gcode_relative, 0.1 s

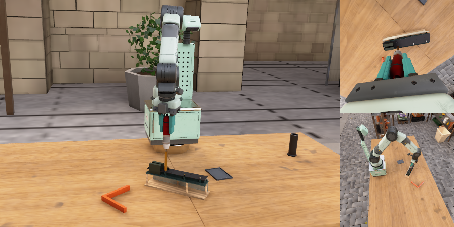R 460 -118 254, -7 5 -100, 59 81 0, 30. Camera 1820 -398 693, -94 20 -26, 20 98 3

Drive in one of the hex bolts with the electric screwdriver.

G91 G1 X0.0 Y0.0 Z0.0 A0.0 B0.0 C0.0 S0.0
